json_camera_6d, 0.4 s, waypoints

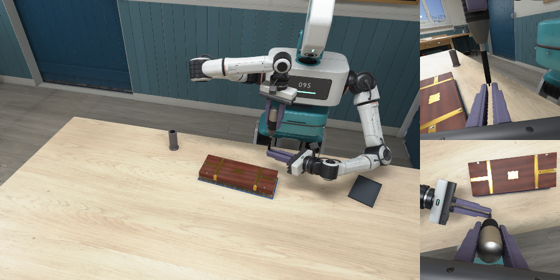R 251 -66 1224, 0 78 63, -83 -35 44, 37. L 260 54 1310, -70 -22 68, 69 -45 57, 9. Base. Camera 938, 0 -78 -62
{"right": {"position": [0.251, -0.066, 1.224], "rotation": [-0.563, 0.520, -0.643, -0.826, -0.351, 0.440], "gripper": 0.037}, "left": {"position": [0.260, 0.054, 1.310], "rotation": [-0.177, -0.864, -0.471, 0.689, -0.451, 0.567], "gripper": 0.009}, "base": [0.000, 0.000, 0.000]}

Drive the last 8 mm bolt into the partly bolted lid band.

{"right": {"position": [0.172, -0.083, 1.188], "rotation": [-0.650, 0.480, -0.589, -0.760, -0.404, 0.510], "gripper": 0.000}, "left": {"position": [0.338, 0.043, 1.260], "rotation": [-0.176, -0.864, -0.472, 0.689, -0.451, 0.567], "gripper": 0.010}, "base": [0.000, 0.000, 0.000]}
